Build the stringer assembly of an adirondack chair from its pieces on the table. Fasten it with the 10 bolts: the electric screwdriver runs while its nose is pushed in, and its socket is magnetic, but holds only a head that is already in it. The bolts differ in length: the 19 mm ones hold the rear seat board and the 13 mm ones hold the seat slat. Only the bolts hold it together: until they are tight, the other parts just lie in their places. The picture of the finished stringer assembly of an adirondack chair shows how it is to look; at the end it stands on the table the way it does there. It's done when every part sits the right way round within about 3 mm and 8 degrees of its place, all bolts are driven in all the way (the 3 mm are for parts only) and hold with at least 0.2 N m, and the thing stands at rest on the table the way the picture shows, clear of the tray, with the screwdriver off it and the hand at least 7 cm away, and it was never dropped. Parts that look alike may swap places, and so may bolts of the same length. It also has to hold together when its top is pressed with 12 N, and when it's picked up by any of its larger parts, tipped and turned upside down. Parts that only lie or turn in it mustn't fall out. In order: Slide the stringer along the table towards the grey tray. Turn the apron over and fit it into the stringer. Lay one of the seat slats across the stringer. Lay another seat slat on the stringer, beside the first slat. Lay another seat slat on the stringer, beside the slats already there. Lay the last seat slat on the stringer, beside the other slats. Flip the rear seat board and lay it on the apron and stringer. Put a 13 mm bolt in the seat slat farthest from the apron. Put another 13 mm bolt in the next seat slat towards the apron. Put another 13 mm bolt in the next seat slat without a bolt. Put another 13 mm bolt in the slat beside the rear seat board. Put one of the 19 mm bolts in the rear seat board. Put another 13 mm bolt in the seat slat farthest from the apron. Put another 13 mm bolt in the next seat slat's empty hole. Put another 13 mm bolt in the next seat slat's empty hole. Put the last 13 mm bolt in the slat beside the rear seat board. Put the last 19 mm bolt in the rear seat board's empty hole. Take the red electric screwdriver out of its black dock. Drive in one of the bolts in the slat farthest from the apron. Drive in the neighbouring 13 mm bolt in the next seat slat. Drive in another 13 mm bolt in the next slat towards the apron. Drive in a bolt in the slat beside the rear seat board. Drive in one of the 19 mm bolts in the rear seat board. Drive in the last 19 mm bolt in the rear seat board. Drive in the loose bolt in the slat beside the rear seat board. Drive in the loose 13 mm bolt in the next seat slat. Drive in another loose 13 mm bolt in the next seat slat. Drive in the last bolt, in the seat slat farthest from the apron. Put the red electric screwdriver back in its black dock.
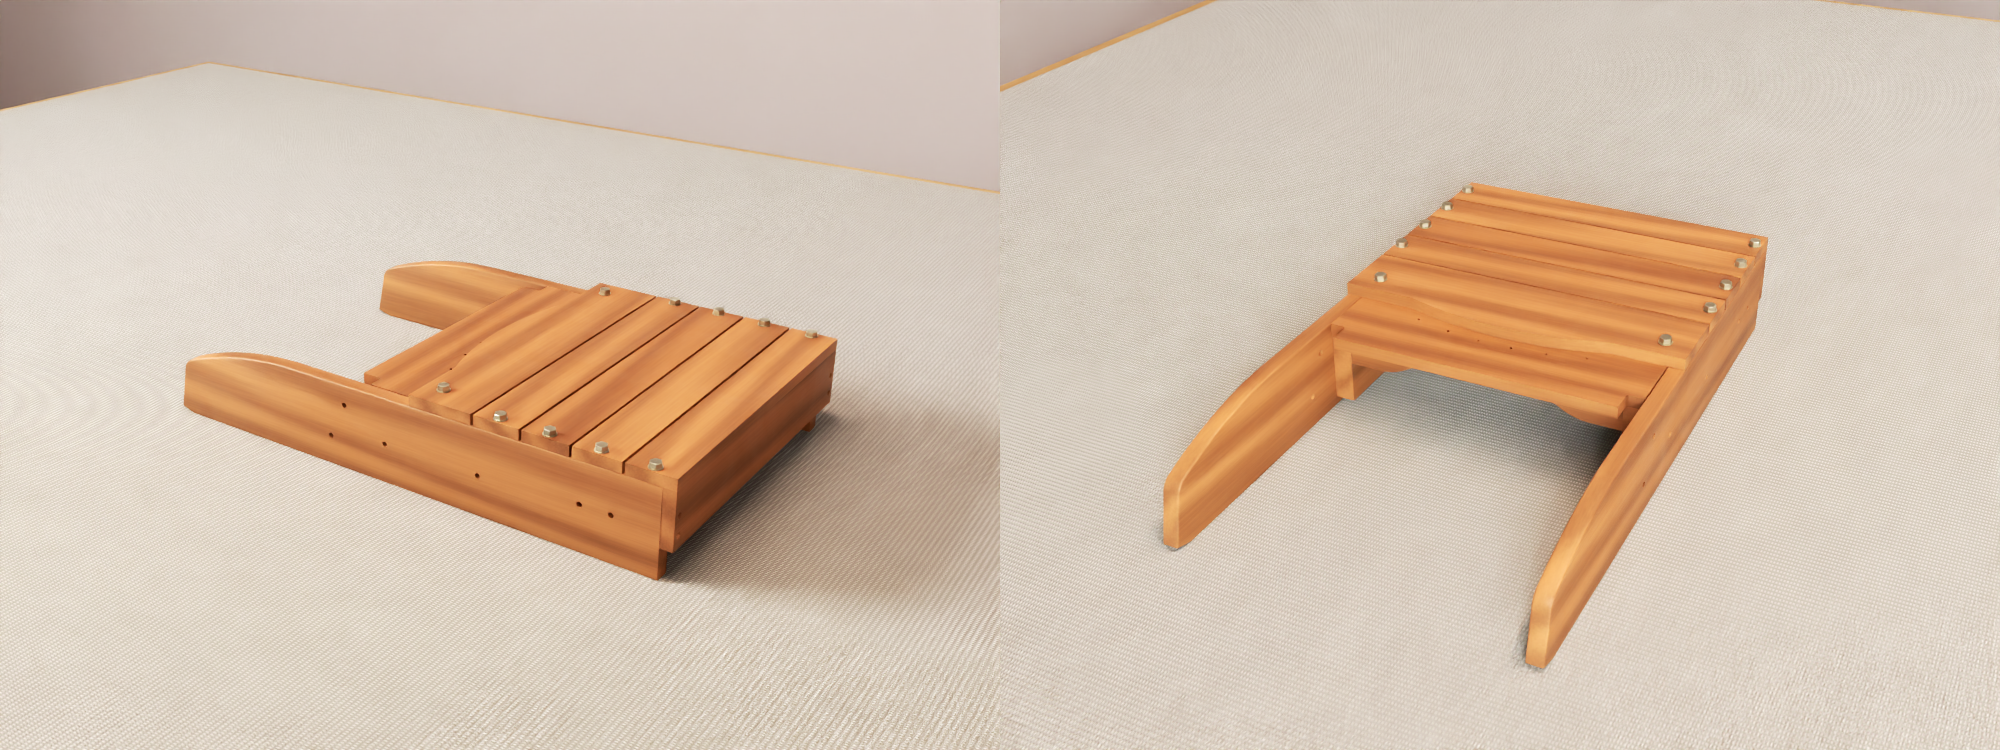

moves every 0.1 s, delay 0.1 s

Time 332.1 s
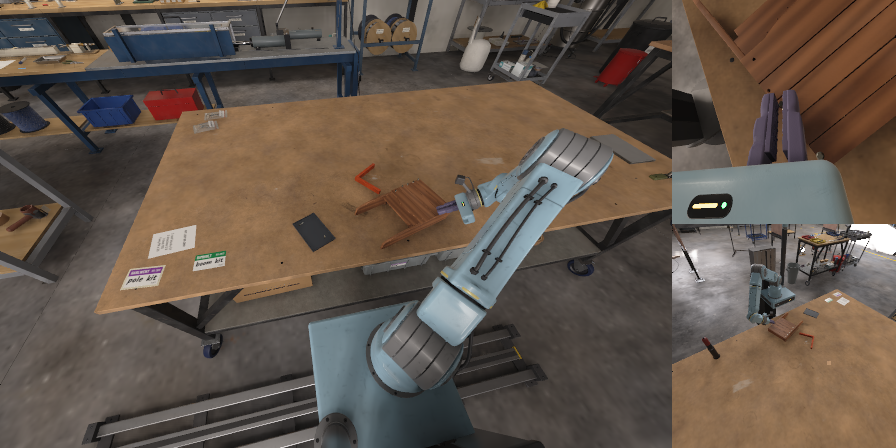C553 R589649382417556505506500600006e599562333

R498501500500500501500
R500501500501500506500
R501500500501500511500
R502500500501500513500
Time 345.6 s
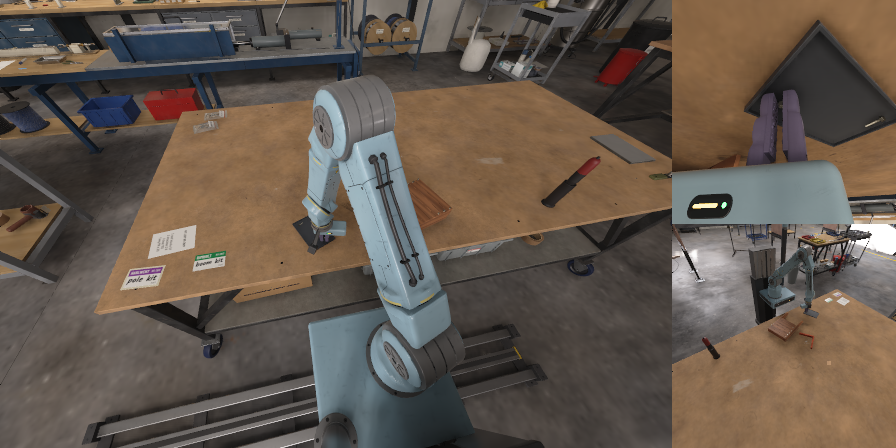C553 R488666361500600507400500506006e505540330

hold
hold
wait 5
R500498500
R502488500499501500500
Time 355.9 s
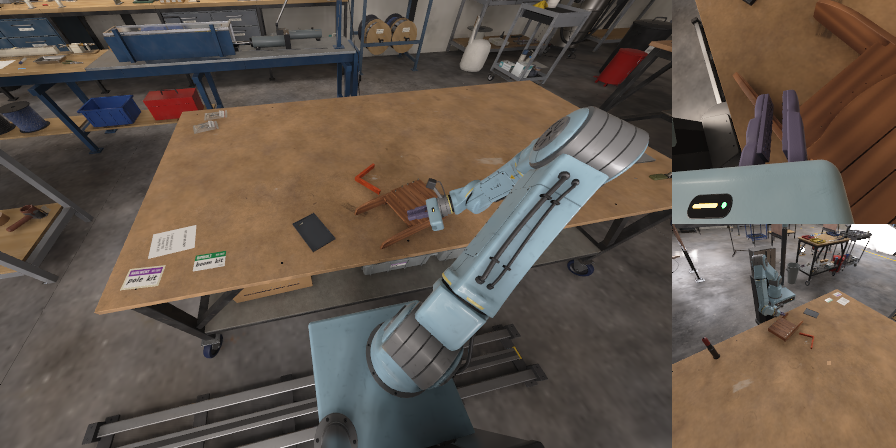C553 R557644372415552505506499600011e593550326

R453506502500487484500
R453505502501486484500
R453506503502486484500
R452507504503486484500e454491510
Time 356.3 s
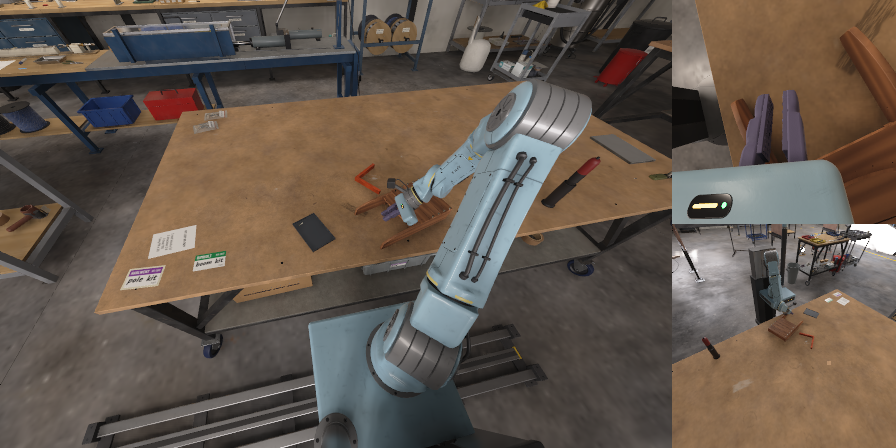C553 R539647373428569491487500599011e573543333

R454506503504487484500
R454506503505487485500
R453506503505486485500
R453505504506486485500
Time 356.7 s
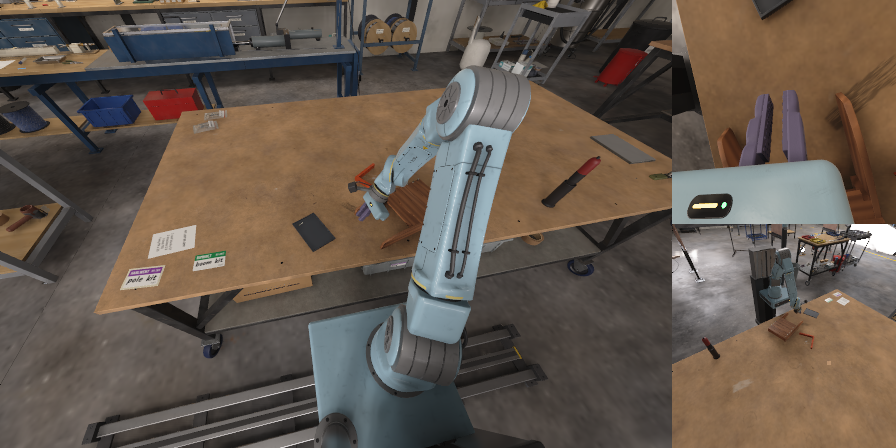C553 R516650374452586482464500593011e553539337

R454504505507486485500
R453504505508486485500
R454504506509487486500
R455503505509487487500
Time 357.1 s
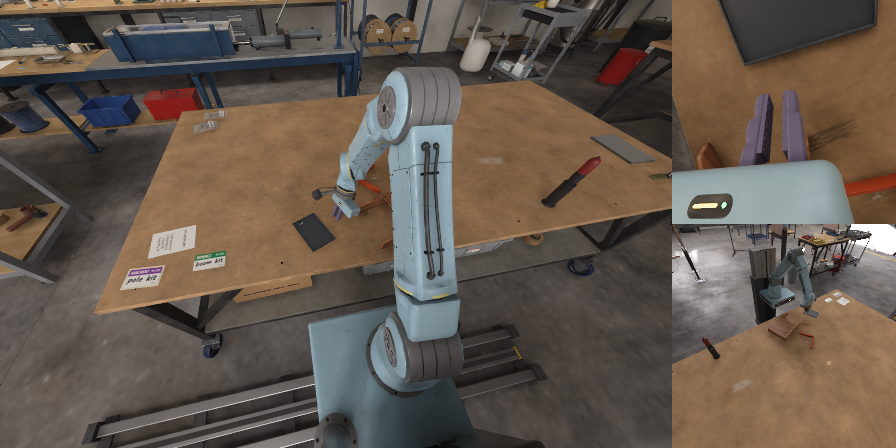C553 R495652376476596484446500584011e529539337

R456503504510486487500
R455504505511486488500
R455505506511487489500
R459507506510488490500
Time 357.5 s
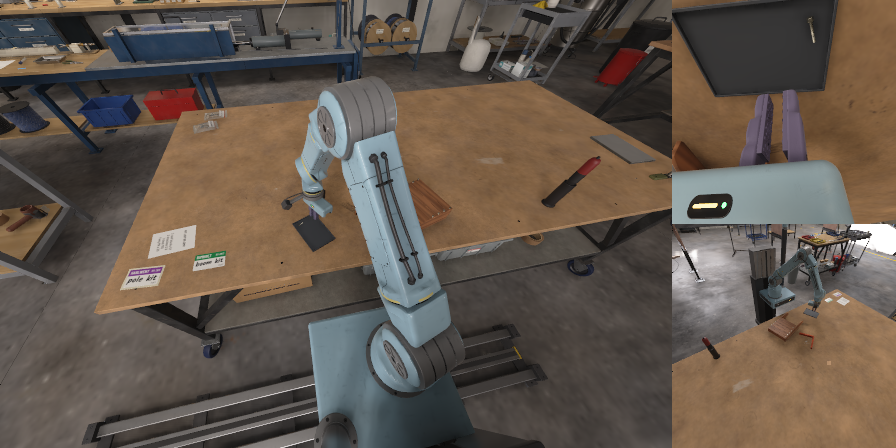C553 R476653378496600496429500571011e506541332

R470511504507492493500
R486515501504496497500
R498512500
R501505500
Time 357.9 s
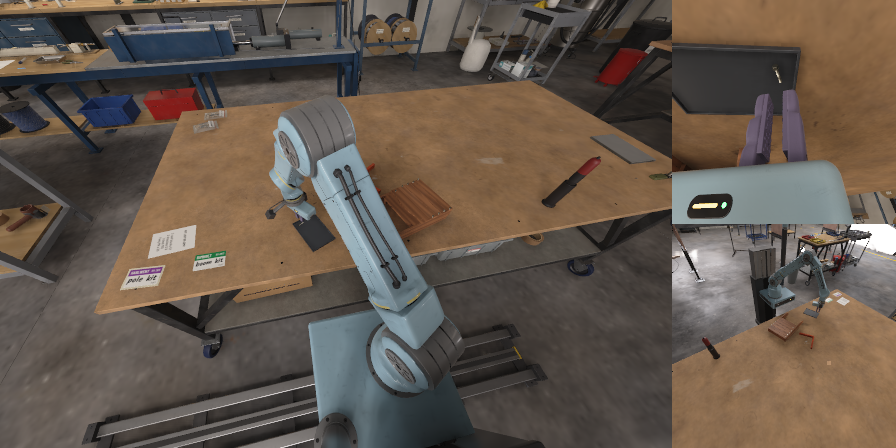C553 R466658379504600505423500563011e491547329

R500501500
R500500500
hold
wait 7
R499504496497500499500
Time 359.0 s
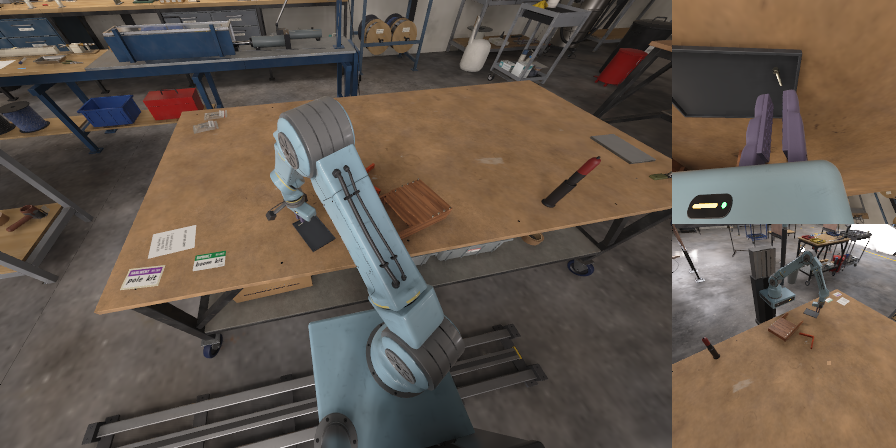C553 R465659379504600505423500563011e491547330

R497510489492500499500
R497512488492500499500
R499510493495500500500
R499507497
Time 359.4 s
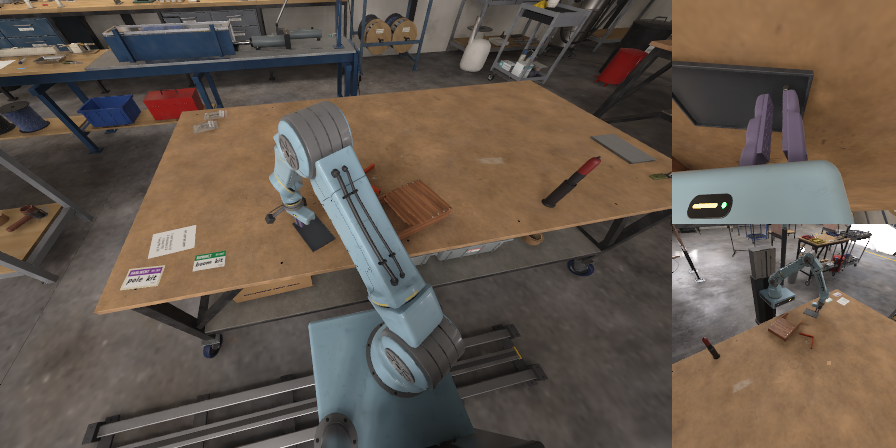C553 R465663375505600496423507563011e490550332

R500506499
R501504500
R503502501
R505503501
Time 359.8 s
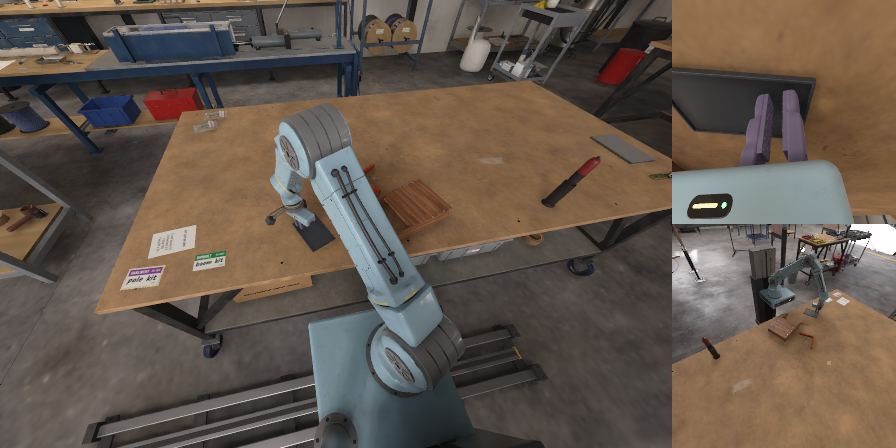C553 R465664375505600496422506563011e490551333

R506503500
R505502500
R503499500
R502495503502500500500
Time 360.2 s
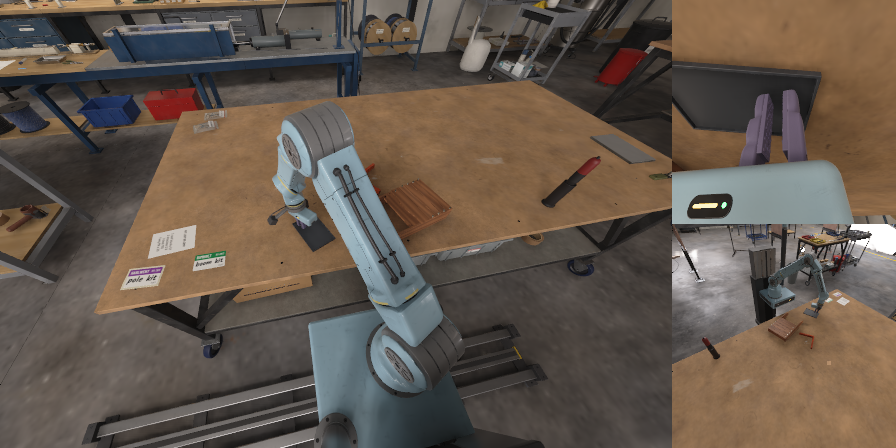C553 R466664376505600496422506563011e491551333

R501490508505500500500
R501489510506500500500
R500491509506500500500
R500494506504500501500
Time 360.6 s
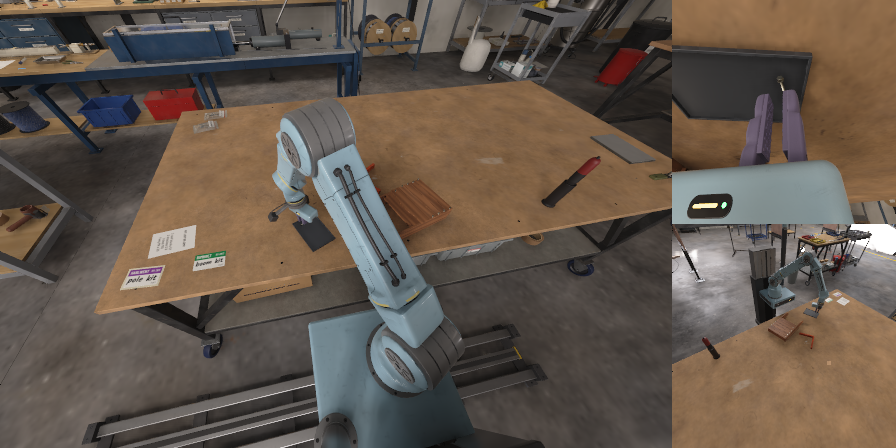C553 R467660379505600502422502563011e492548331

hold
R501499501
hold
hold
hold
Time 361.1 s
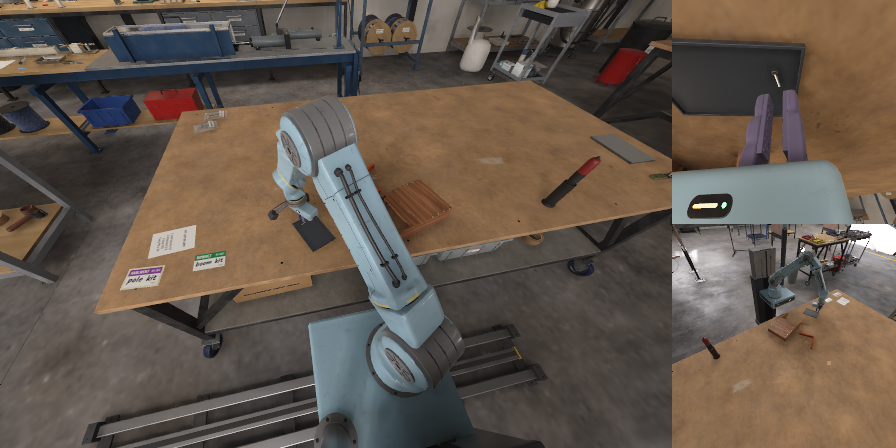C553 R467659380504600505422500563011e492547330

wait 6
R497505496
R493512491500501499500
R493514490500502499500
R495511494
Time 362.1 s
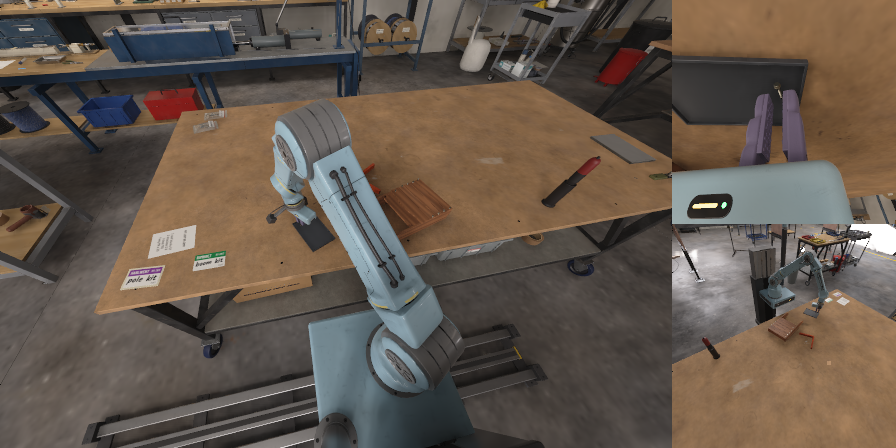C553 R465662377505600505423501564011e490548330

R498507498
R499504500
R500503499
R500503499
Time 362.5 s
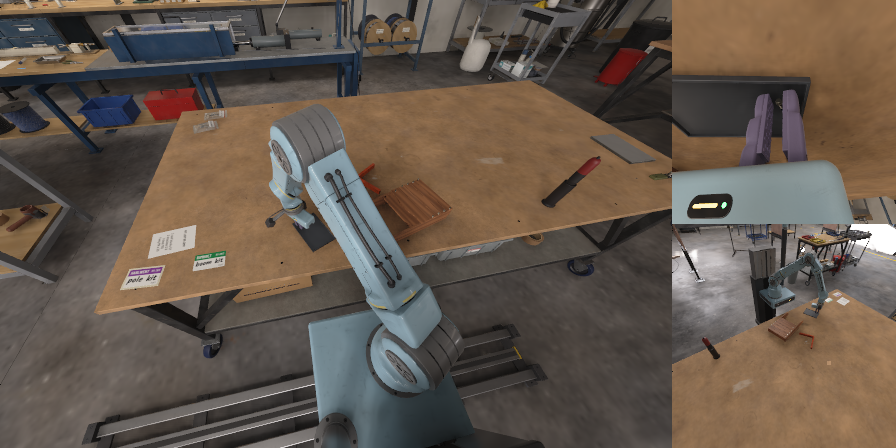C553 R464665376505600505424501565011e488550330

hold
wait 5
R501500499500500500489
hold
hold
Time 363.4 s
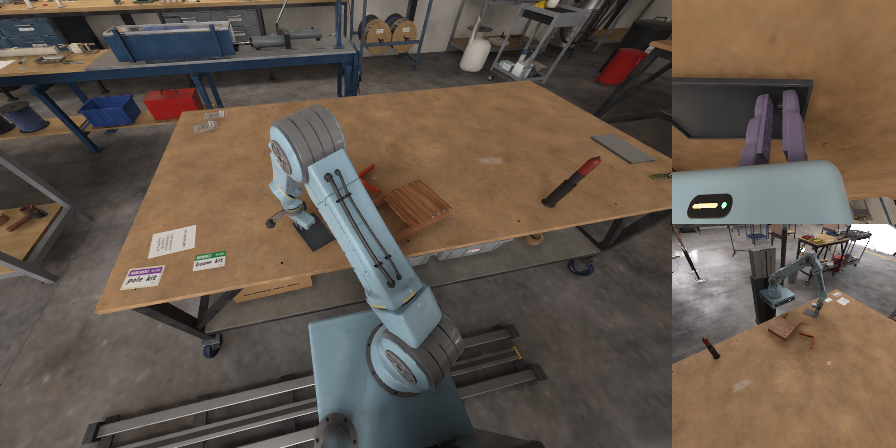C553 R465666376505600505424501565007e488551330

hold
hold
hold
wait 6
R501497500
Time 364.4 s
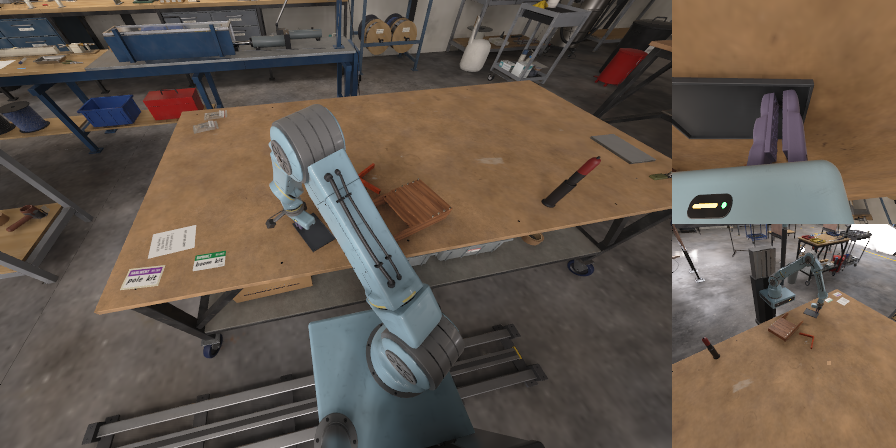C553 R465666376505600505424501565006e488551330

R503486499500501501500
R510478498498504503500
R527481496494509506500
R542487496490513509500
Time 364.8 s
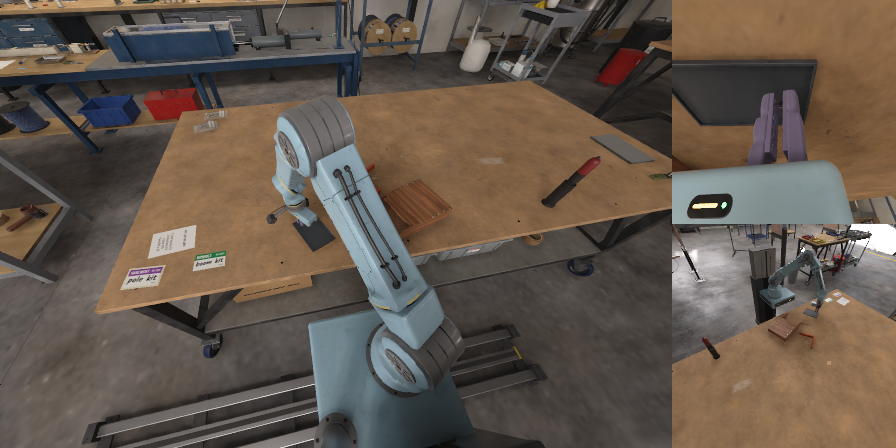C552 R468659375502600503426500568006e491547329

R548490495489515512500e559485517
R549491494490516512500
R550491494491516513500
R549490495492516513500
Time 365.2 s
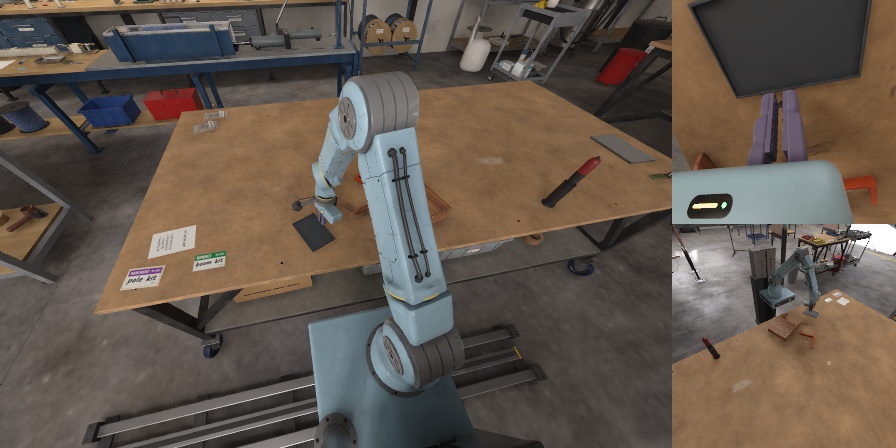C553 R489655373484598489444500583006e514540334

R549492497493515514500
R548493497493515514500
R551493498494516515500
R551491498495516515500
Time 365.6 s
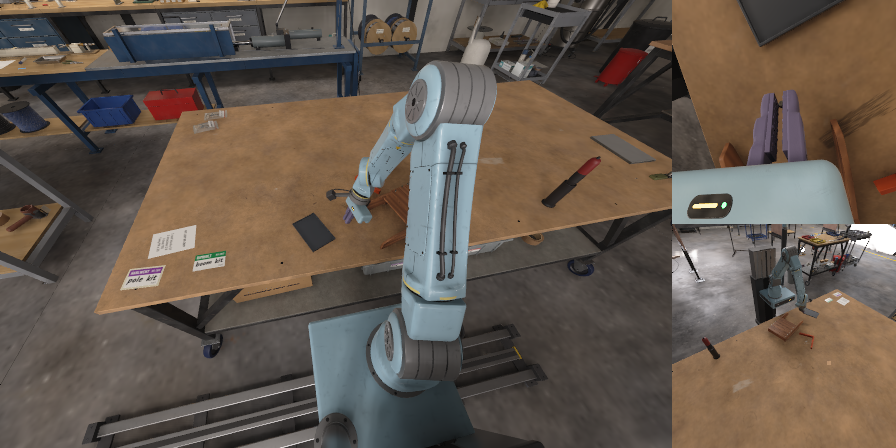C553 R507652372464592486462500593006e539537336

R551490498496516515500e559502490
R550490498497516515500
R550491498498516516500
R550492499499515516500
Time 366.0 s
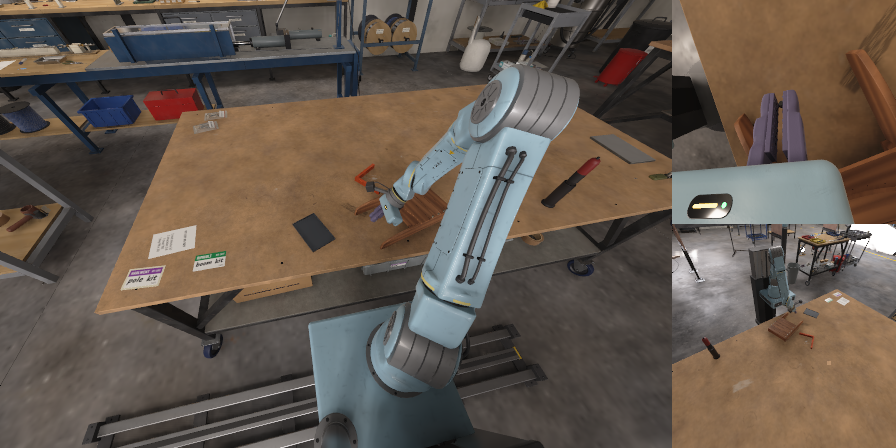C553 R532647371439579493489500599006e564538332

R550490499500516515500
R549489497500516515500
R548488496501515515500
R548490497503515515500
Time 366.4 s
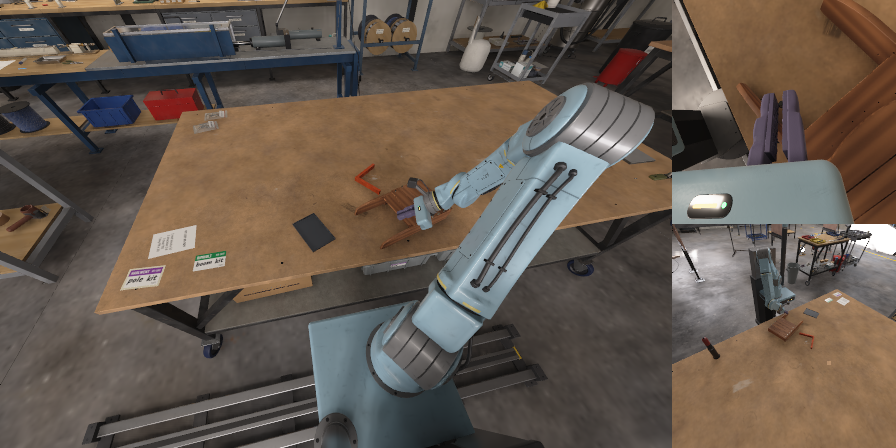C553 R554643370423563510513500599006e584541324

R543495499503514513500
R535502500503511511500
R519510501502506506500
R505514500
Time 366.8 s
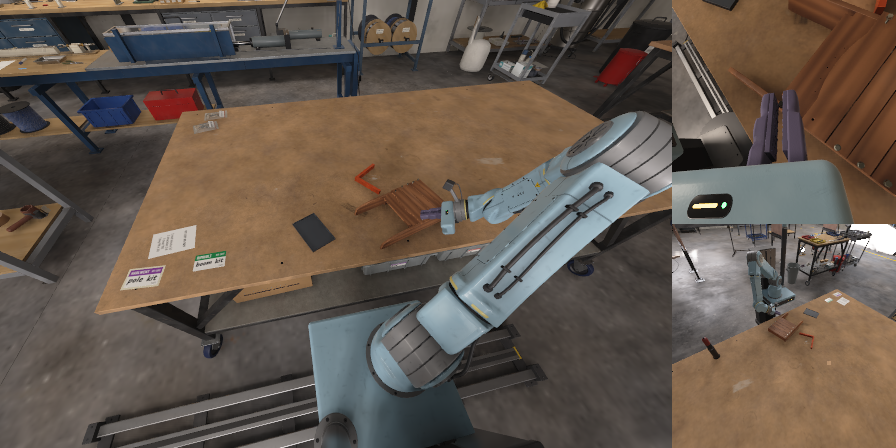C553 R570642370416547527531500595006e599547316

R499510500
R500503500
hold
hold
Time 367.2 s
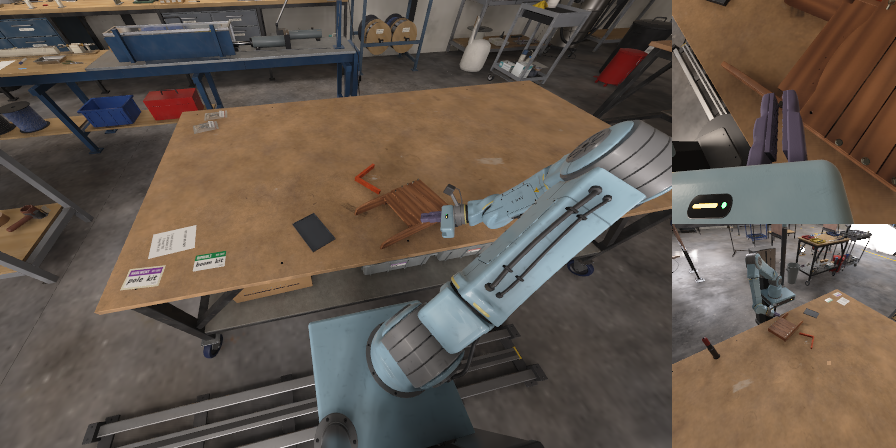C553 R571645370416547528531500595006e602550317

hold
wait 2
R501502505
R502503510
R502504513
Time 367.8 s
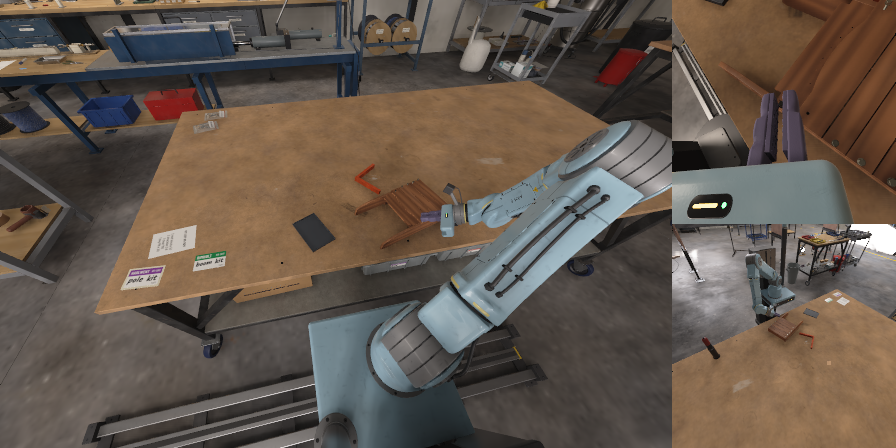C553 R571645372416547528531500595006e602550318

R502503513e503508506
R502503510
R501504505
R500504502
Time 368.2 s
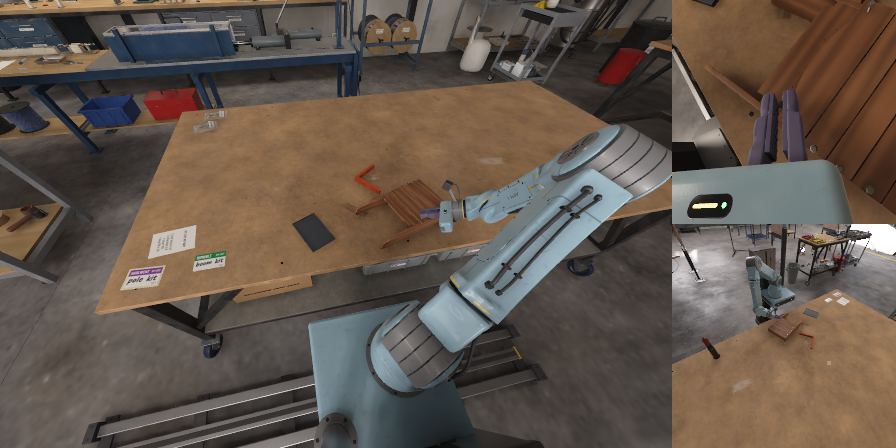C553 R572647376416547527531500595006e602553320

R500503501
R500502500
hold
hold
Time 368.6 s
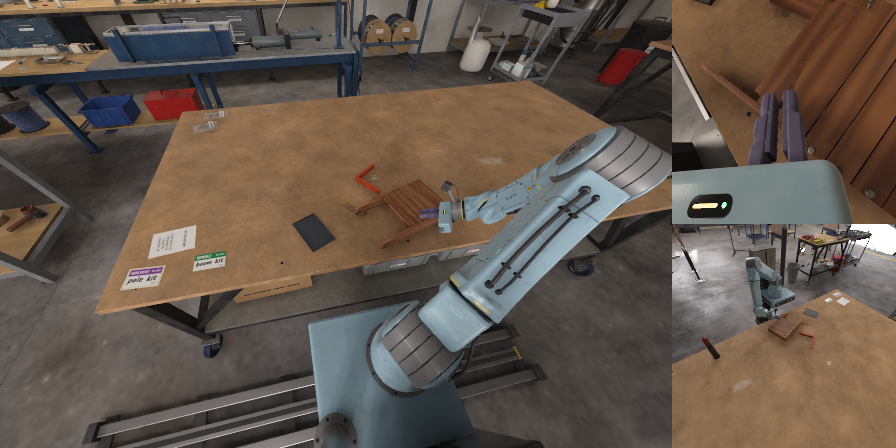C553 R572648377416547528531500595006e603554321

hold
hold
hold
R501501499
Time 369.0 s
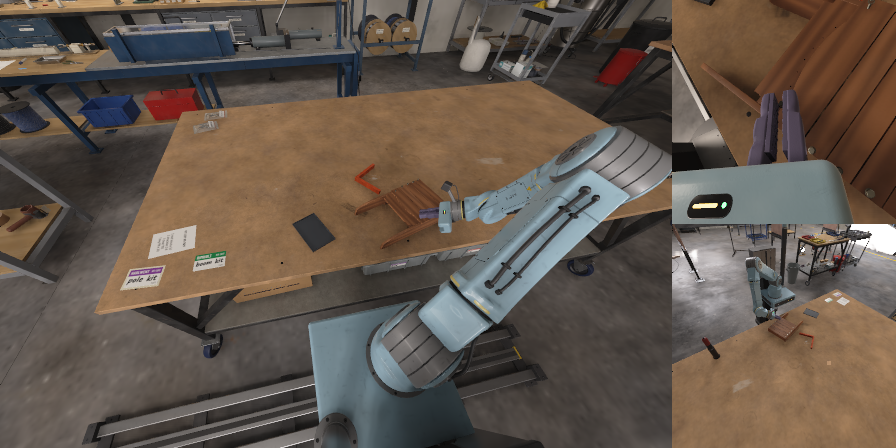C553 R572648377416547528531500595006e603554321

R502501499
R503501499
R503501499
R503501499
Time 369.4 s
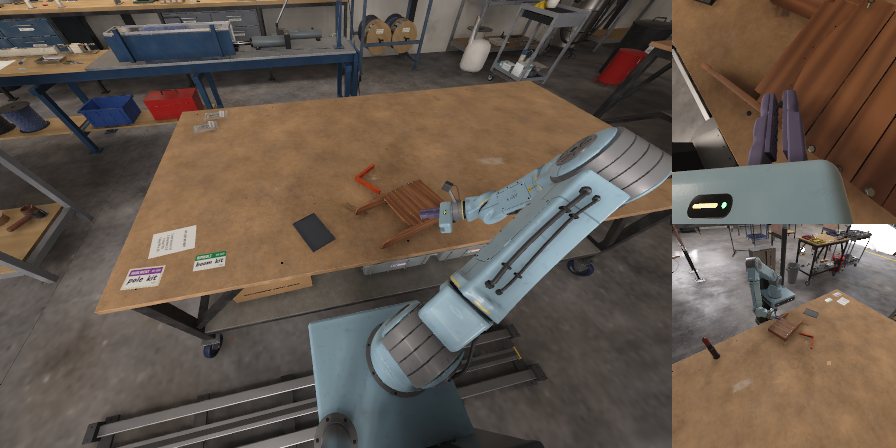C553 R572648376416547528531500595006e603554321

R503501499
R502500499
hold
R500501500
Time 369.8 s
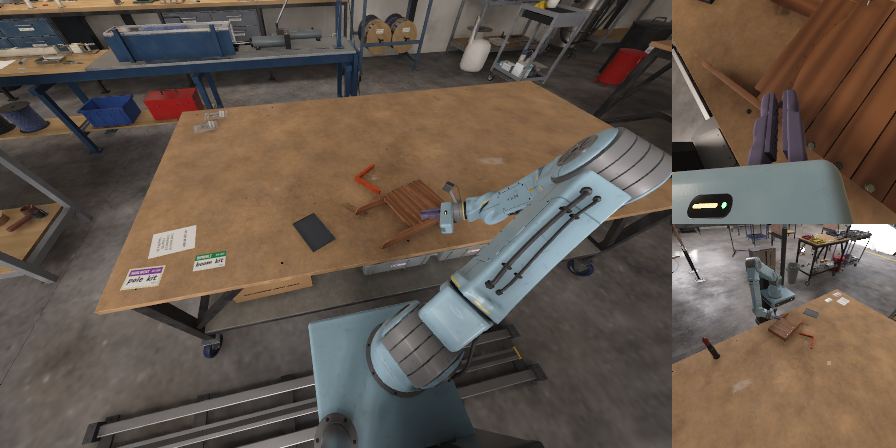C553 R573648376416547528531500595006e604555321

R499501500
R498501501
R499501501501500503500
R501501500502500507500
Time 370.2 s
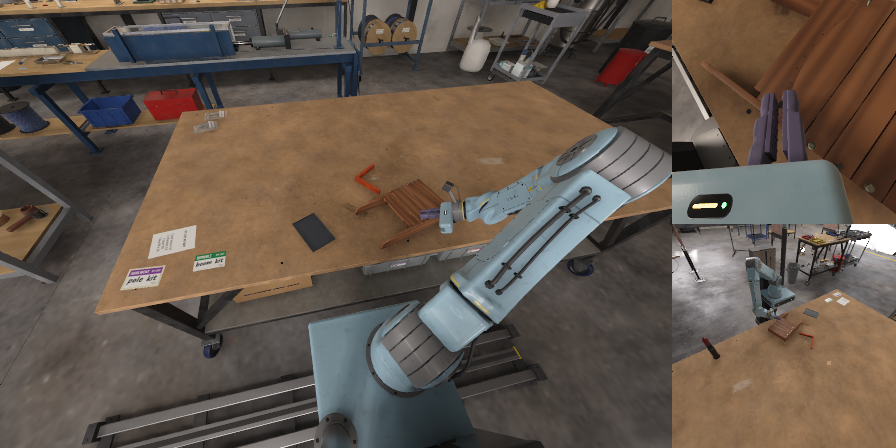C553 R573648376416547528531500595006e603554321

R503500499503500510500
R502500499504500511500
R502500500504500511500
R502500500503500510500
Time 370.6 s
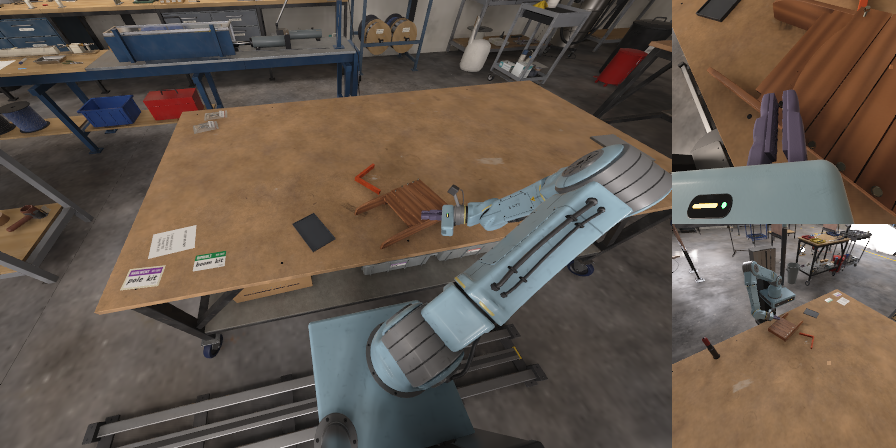C553 R573648376410533530531500595006e609561319

R502501500503500509500
R502502500503500507500
R501502500502500504500
R501503500
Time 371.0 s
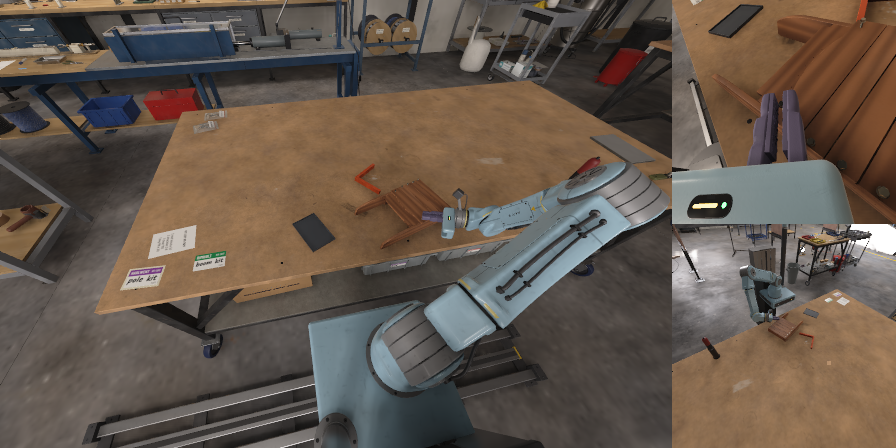C553 R574649376407520530531500595006e615568318

R501503500
hold
R500501500
hold
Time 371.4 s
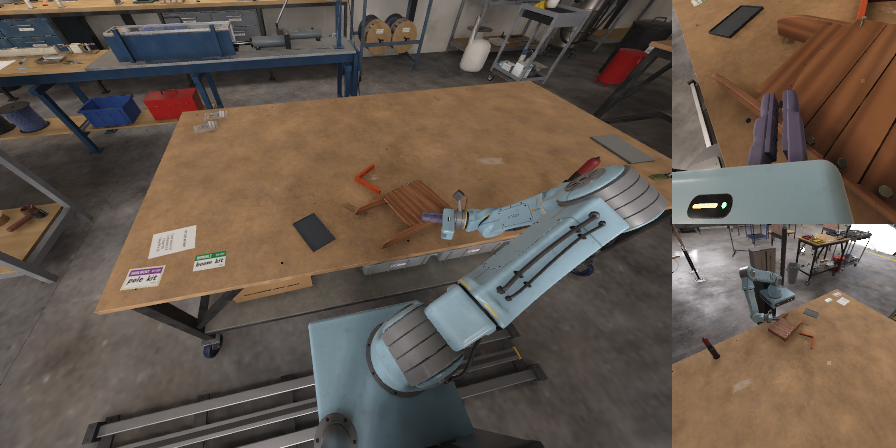C553 R574649376407520530531500595006e616570318

hold
R500500500500500500514
R500500500500500500505
hold
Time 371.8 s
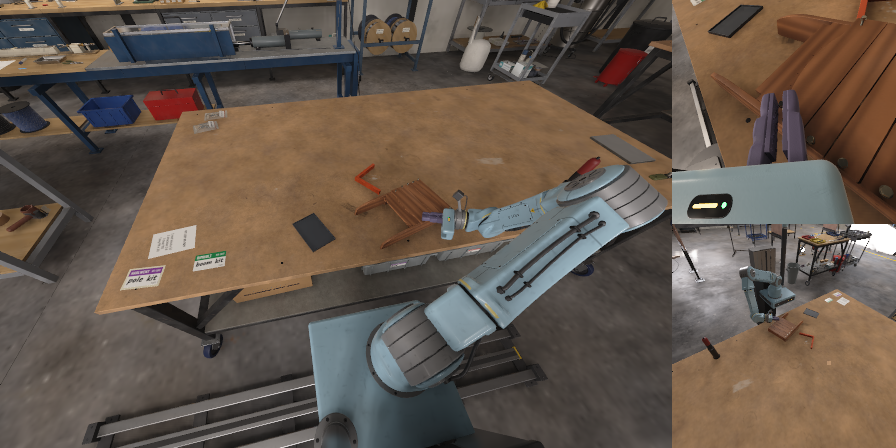C553 R574649376407520530531500595011e616569318

hold
hold
hold
R501498500
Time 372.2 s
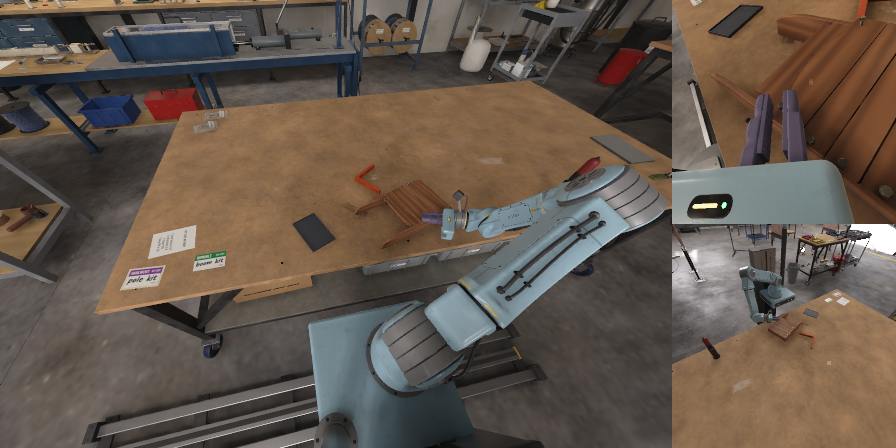C553 R574649376407520530531500595011e616569318

R501495500
R501491497
R499488491
R498489486
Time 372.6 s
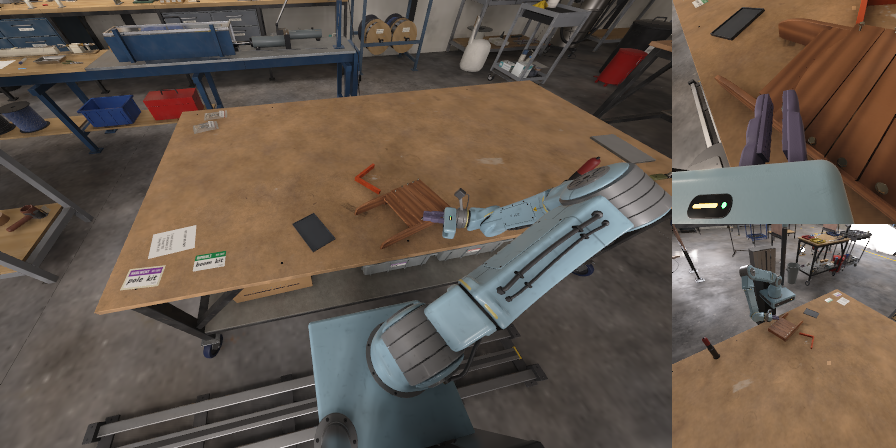C553 R575647375407520530531500595011e616568317

R497493485
R498496488
R499499494
hold
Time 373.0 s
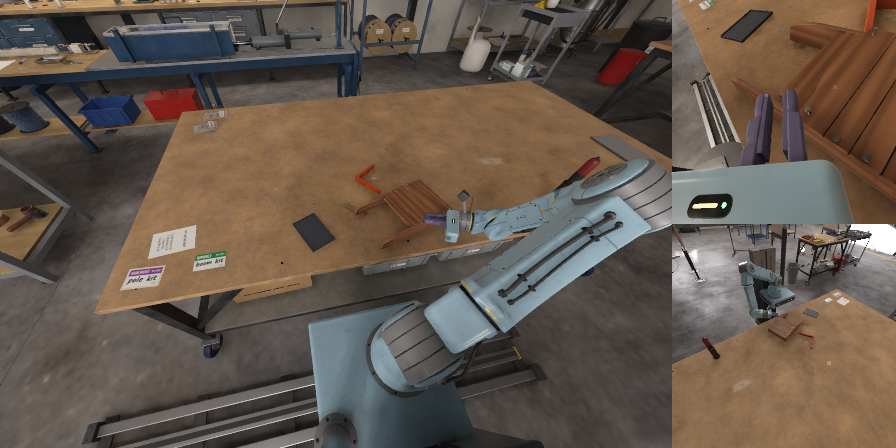C553 R574644369407520531531500595011e615563313

hold
hold
hold
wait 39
B500496500
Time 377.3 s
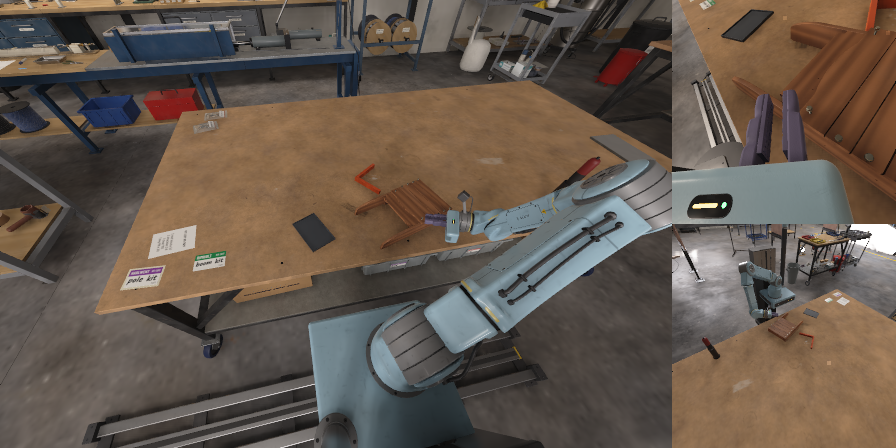C553 R574644369407520530531500595011e615563313

B500488500
B500477500
B500467501
B500458501
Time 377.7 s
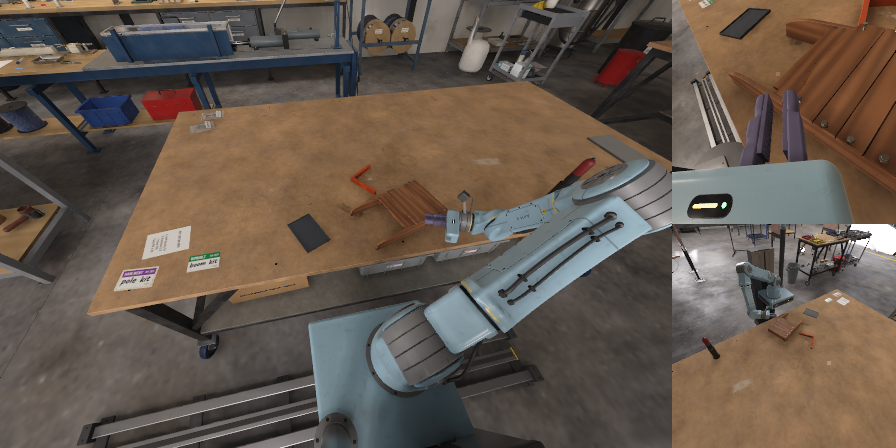C553 R574644369407520530531500595011e614563313

B500451501
R500500500 B500445501
B500441501
B500437501
